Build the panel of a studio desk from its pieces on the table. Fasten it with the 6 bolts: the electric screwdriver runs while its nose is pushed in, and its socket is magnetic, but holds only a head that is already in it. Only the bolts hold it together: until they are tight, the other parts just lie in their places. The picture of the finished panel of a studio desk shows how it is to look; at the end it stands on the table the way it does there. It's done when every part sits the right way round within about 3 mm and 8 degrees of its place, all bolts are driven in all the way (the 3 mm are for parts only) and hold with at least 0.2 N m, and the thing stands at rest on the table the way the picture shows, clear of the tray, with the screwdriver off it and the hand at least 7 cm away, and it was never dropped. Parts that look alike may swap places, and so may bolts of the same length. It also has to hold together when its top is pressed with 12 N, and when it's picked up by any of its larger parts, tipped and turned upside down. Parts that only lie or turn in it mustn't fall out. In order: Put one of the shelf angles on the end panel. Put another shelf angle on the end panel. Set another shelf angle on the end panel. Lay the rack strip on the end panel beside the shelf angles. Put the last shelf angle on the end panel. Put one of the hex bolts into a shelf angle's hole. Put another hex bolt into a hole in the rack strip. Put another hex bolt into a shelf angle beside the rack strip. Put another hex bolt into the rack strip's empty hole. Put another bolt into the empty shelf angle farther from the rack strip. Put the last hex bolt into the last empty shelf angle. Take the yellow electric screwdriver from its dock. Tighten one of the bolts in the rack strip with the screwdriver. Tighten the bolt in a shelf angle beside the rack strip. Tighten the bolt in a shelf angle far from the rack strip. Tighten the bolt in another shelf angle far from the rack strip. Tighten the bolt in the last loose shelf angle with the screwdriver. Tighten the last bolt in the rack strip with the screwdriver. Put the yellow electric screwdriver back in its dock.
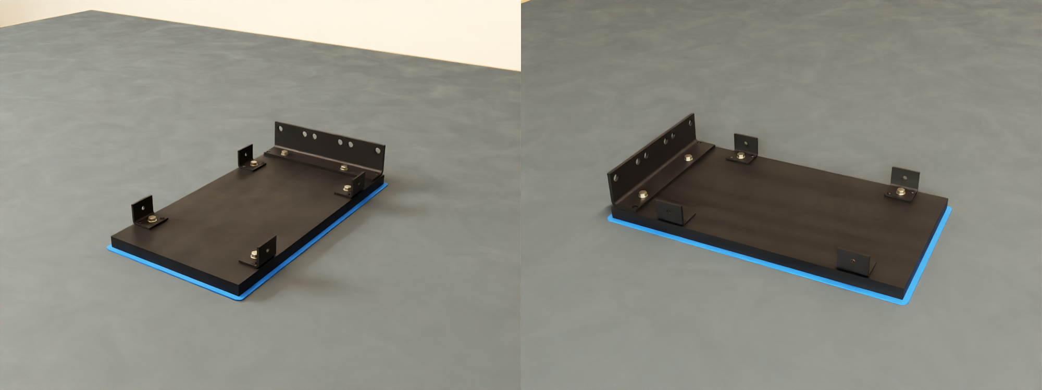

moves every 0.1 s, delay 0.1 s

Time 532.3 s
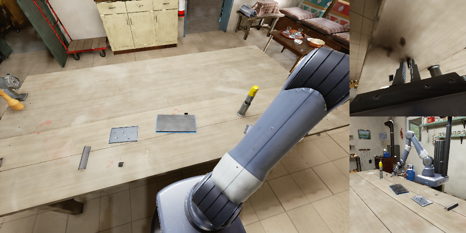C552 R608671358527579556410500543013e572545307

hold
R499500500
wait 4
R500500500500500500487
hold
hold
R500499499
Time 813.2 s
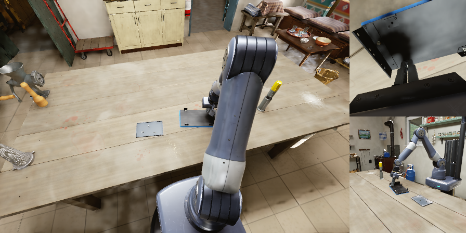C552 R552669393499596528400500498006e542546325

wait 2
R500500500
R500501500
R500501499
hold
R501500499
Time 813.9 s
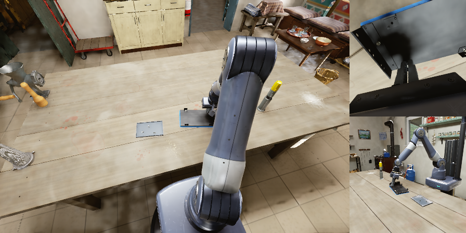C552 R552669393499596528400500498006e542547325

hold
hold
hold
hold
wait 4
R500501500
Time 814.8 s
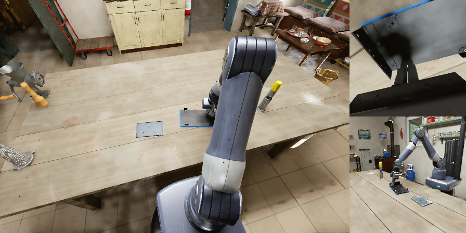C552 R552669393499596528400500498006e542547325

R500502500500501500514
R499501500500500500504
hold
R500499499500500500500
hold
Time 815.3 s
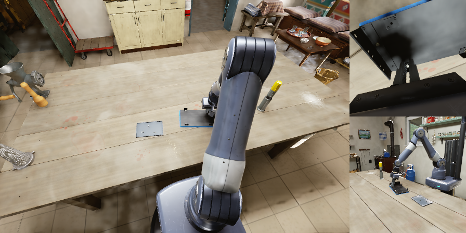C552 R552670393499596528400500498010e542547325

R501497499
R500495499
R500493499
R501491499
R501491499
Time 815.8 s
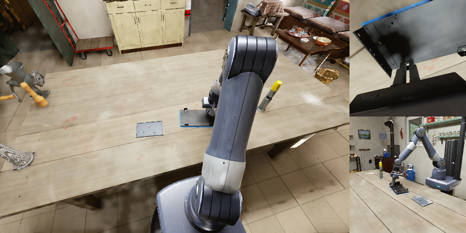C552 R552668393499596528400500499010e542546324

R501492500
hold
hold
hold
R500499499
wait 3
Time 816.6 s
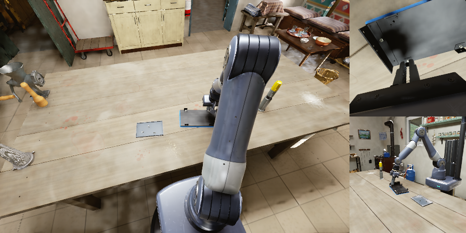C552 R552665393499596528400500499010e542545322

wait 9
R499499499
R493496498500499500500
R486494495499499501500
R475496491498500503500
R467498488497502506505
R464499485496506510500
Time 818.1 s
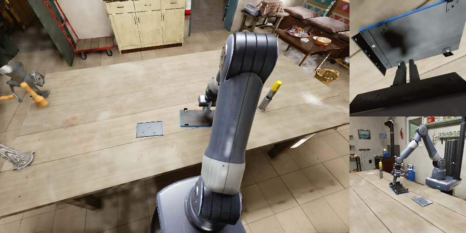C552 R544664390496597526400497498011e539543321

R464499484495511514500
R465500484493516516500
R464500485492520518500
R464500485491521519500
R464500484490521520500
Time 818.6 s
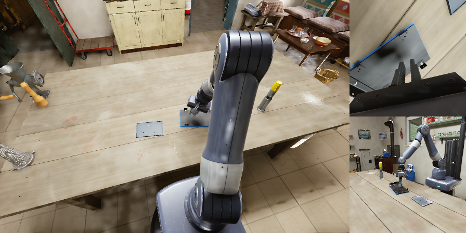C552 R524664382475595518408471528015e535541319

R465500486489520520500
R464499487488521519505
R465499488487520519500
R465499487486520519500
R465499487485519519500
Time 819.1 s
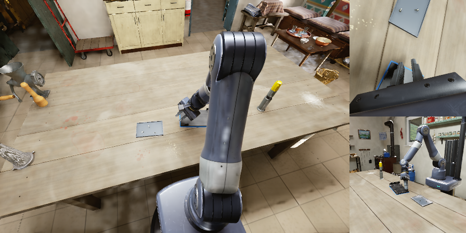C552 R504664375449585512441455567020e533542321

R465499488485519518500
R466498489484518518500
R465496490483518518500
R466498489482518517500
R466500488482517516504
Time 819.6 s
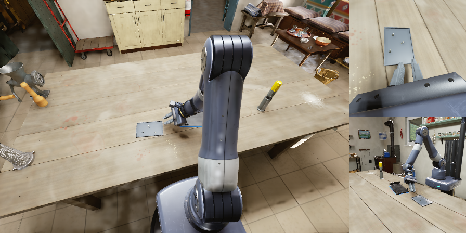C552 R485662369427568511484468593020e530546325

R466500487484514515500
R467499486485511513500
R468499485488506510500
R467501485491502507500
R470503487495499504500
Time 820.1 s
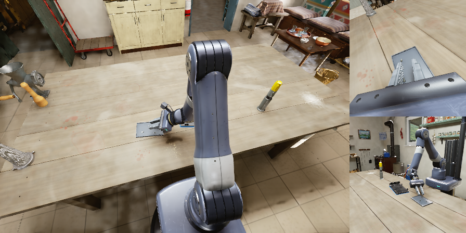C552 R466663361415553509508495600024e522551330

R474505490497497503503
R485510494
R497514498500499500495
R501509500500499500500
hold
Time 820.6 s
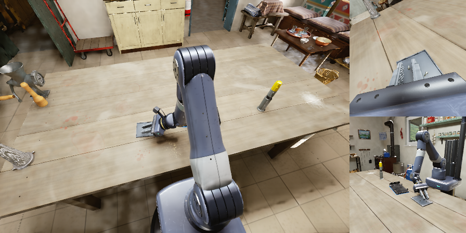C552 R457667358414550505505500600022e514556334

hold
hold
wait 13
R501500499500501500492
hold
R500501499500502500500
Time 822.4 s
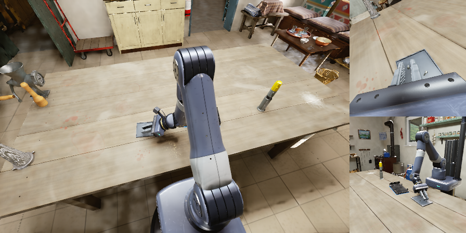C552 R457668358414550505506500600014e514557334

R500502499
R500503499501501500500
R500504499
R500504498
R501502499
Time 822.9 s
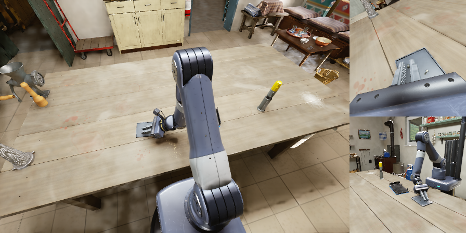C552 R457670357414550507508499600014e513558335

R501501499
hold
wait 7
R500500500500500501486
hold
R501500499
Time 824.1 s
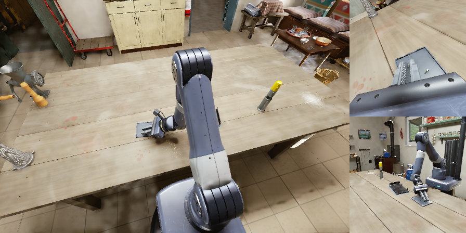C552 R457671357414550507508499600013e513559336

hold
hold
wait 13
R501497500
R502490500
R505482501500500499500
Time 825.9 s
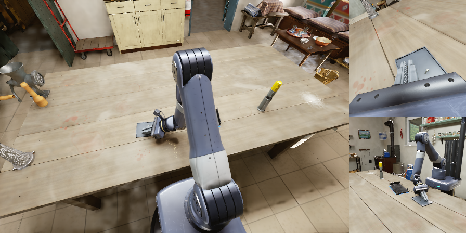C552 R457670357413550507508499600006e513559336

R511477504500500498500
R518476506500500497500
R525477508500500495500
R530481510499500492500
R535486513499499488500
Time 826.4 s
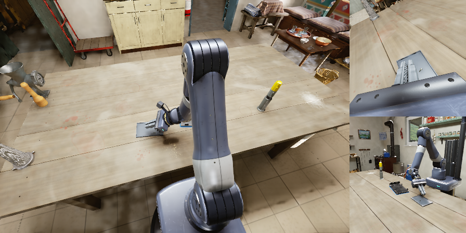C552 R465659360416554507508499600006e520548327

R538492514500499484500
R542497514500499482500
R544500513499499480500
R545502513499499479500
R544502514499499479500
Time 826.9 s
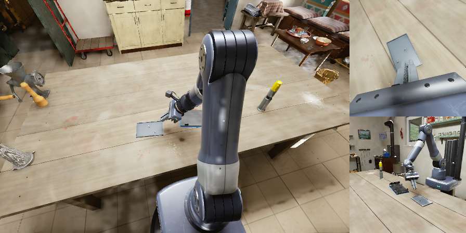C552 R486655367435576505506499600006e528540317

R544502514499499479500
R546502515499498478500
R546502514499498479500
R547503514499499478500
R548504514499499478500
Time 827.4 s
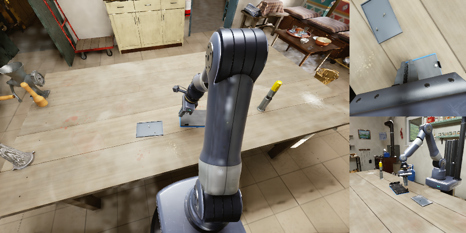C552 R511656376469595502503498600006e530539316

R547504514499498478500
R546504514499498478500
R545503515499499479500
R546502516499499482500
R544502515499499486500
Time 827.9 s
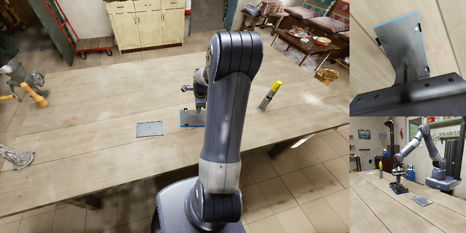C552 R537658384509600501500499600006e532543321

R540505514499499489500
R535509512500499492500
R527513508
R517516504
R508517500500500499500
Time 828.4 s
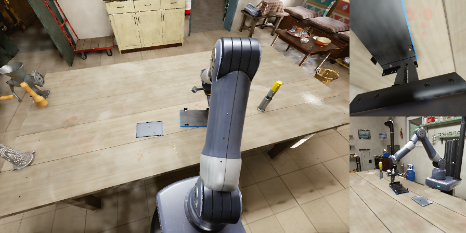C552 R556661391526596500499500600006e537549328

R503514498
R500507498
hold
hold
hold
hold
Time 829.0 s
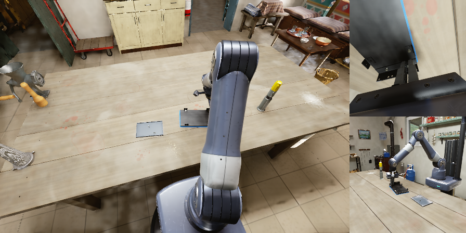C552 R559668391527596500499500600006e538552331

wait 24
R500499500
R500500501
R500501500
R501502499
R501502499
R500502500
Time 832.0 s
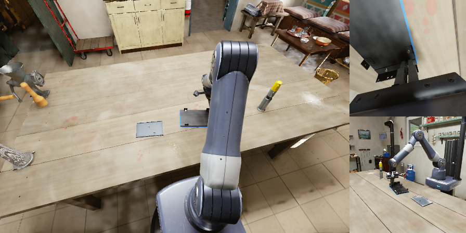C552 R559668392527596500499500600006e538552332

hold
hold
R500500500
R500501500
hold
hold
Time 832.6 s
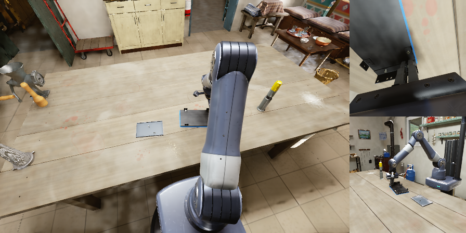C552 R559669392527596500499500600006e538552332

hold
hold
R500502499
hold
hold
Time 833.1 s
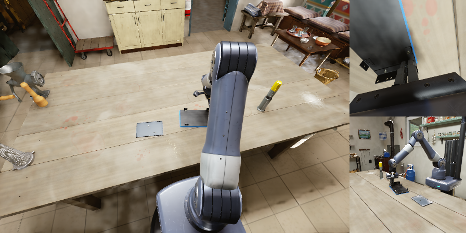C552 R559669392527596500499500600006e538552332

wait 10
R500501499
hold
R501501499
hold
hold
hold
hold
R500500500
hold
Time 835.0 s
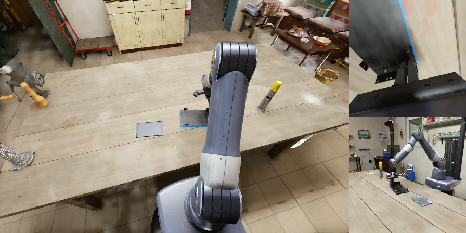C552 R559669392527596500499500600006e538552332

R499500499
hold
R500501499
R501502499
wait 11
R500501500
hold
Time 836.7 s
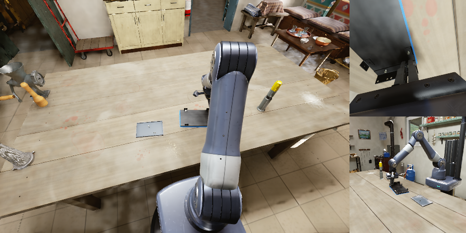C552 R559669392527596500499500600006e538552332

R501500500
R502501499
hold
R501501498
R501500499
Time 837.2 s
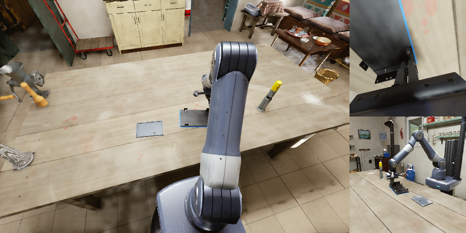C552 R559669392527596500499500600006e538553332

hold
R500499500
hold
R499499499
hold
R500500499
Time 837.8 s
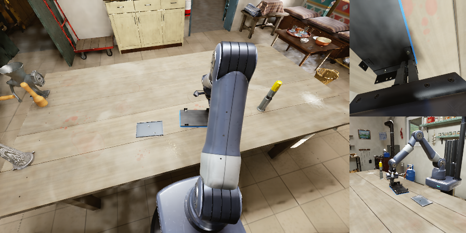C552 R559669392527596500499500600006e538553332

hold
R500501499
hold
hold
hold
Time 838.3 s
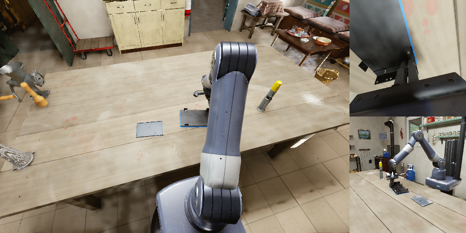C552 R559670392527596500499500600006e538553333

hold
hold
hold
hold
hold
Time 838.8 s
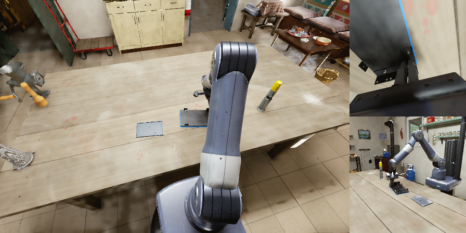C552 R559670392527596500499500600006e538553333

hold
R500500499
R500501498
R500502498500500500514
R500501498500500500504
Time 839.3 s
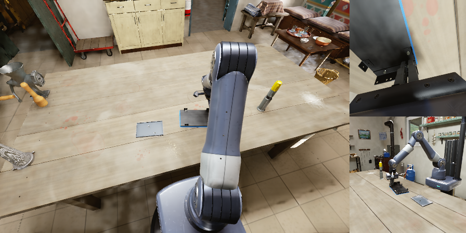C552 R559670392527596501499500600006e538553333

hold
hold
R501498500
R501495500
R500493500
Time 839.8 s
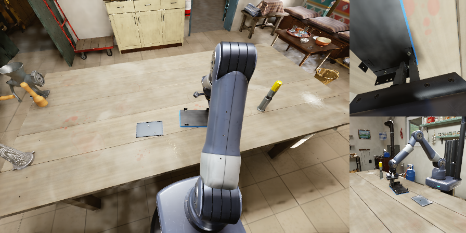C552 R560670392527596500499500600010e538553333

R500491499
R500490499
R500491499
R500494499
hold
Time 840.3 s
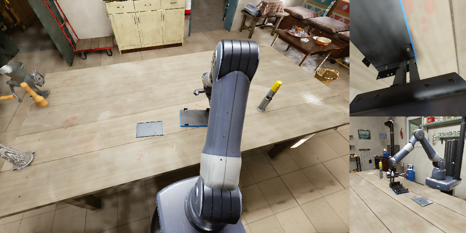C552 R559666392527596501499500600010e537551330

hold
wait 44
R497496498
R493491496500500501500
R484487493500500502500
R475486489500500505504
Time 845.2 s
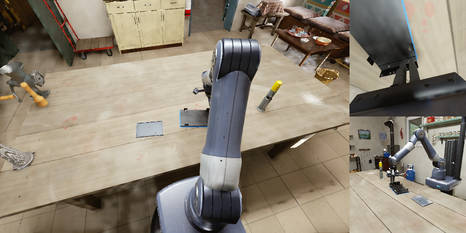C552 R557663391526596501499500600010e537549329

R466489487500500509500
R460494485499500513500
R456497484499499518500
R456497481500499522500
R457497481500500524500
